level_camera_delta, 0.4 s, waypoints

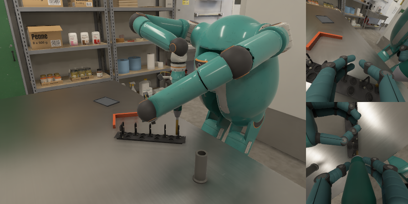R 95 345 857, -1 100 -3, 15 3 99, 26, tips 0 -22 145, 12 20 146, -12 22 146. L -4 395 868, 8 47 88, 97 -23 4, 8, tips 0 13 146, 12 -12 147, -12 -13 147. Base. Camera 1259, -1 36 93, 100 2 0

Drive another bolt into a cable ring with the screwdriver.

R498500498501500498485t500527489i500479491m500476490 L501500499500500500501t500500500i500500500m500500500 B500500500
